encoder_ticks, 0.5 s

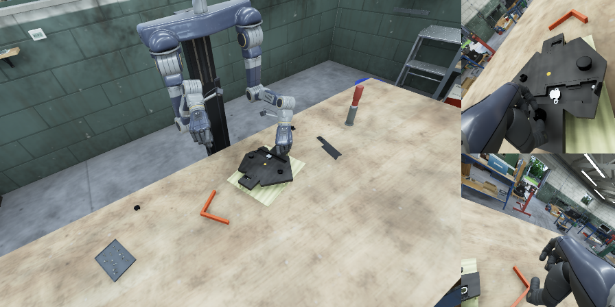R joints 19 8 -24 134 -16 -90 26, 443 -230 277, 32 0 -95, 86 -42 29, 20, tips 17 22 106, 17 71 108, 6 43 74, -10 40 66, -22 39 59. L joints 4 7 -10 94 23 -73 -37, 455 99 58, -3 0 -100, -75 66 2, 10, tips 17 -29 107, 18 -64 108, 6 -45 65, -10 -42 58, -21 -41 52. Torso joints 631. Base. Camera 1070 -433 829, -67 30 -68, 50 86 -12
2264,2143,1773,3571,1863,1025,2346,20,17,22,106,17,71,108,6,43,74,-10,40,66,-22,39,59,2098,2127,1935,3120,2312,1221,1629,10,17,-29,107,18,-64,108,6,-45,65,-10,-42,58,-21,-41,52,631,0,0,2048

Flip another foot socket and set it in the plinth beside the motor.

2264,2143,1773,3571,1863,1025,2346,20,17,22,106,17,71,108,6,43,74,-10,40,66,-21,39,59,2098,2126,1935,3115,2312,1228,1626,0,17,-32,105,19,-59,106,6,-45,65,-10,-41,58,-21,-41,53,631,0,0,2048
